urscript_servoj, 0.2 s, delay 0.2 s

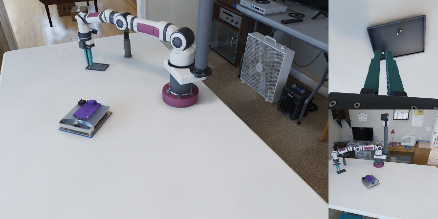R joints 54 80 23 -27 91 -118, 341 -470 33, 0 0 -100, -60 80 0, 10. Camera 478 984 721, -30 -75 -59, -93 38 0
servoj([0.9443, 1.3976, 0.4065, -0.4712, 1.5925, -2.0601])
rq_move(223)

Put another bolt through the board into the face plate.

servoj([0.9477, 1.4478, 0.3630, -0.4669, 1.5829, -2.0554])
